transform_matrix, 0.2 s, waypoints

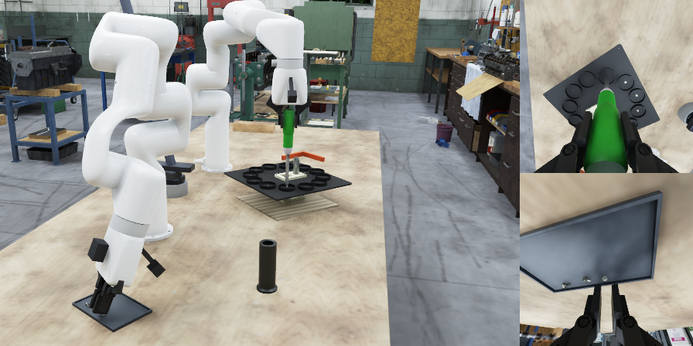R 140 -752 43, -29 -29 -91, 71 -70 0, 12. L 409 -100 303, 1 1 -100, -97 -23 -1, 34. Camera 630 -1581 596, -19 94 -29, 98 21 2
right matrix: 0.639 0.715 -0.285 0.140 0.653 -0.700 -0.291 -0.752 -0.407 0.000 -0.913 0.043; gripper: 0.012
left matrix: 0.235 -0.972 0.013 0.409 -0.972 -0.235 0.008 -0.100 -0.005 -0.014 -1.000 0.303; gripper: 0.034

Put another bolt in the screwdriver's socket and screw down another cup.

left matrix: 0.235 -0.972 0.013 0.409 -0.972 -0.235 0.008 -0.100 -0.004 -0.014 -1.000 0.303; gripper: 0.000
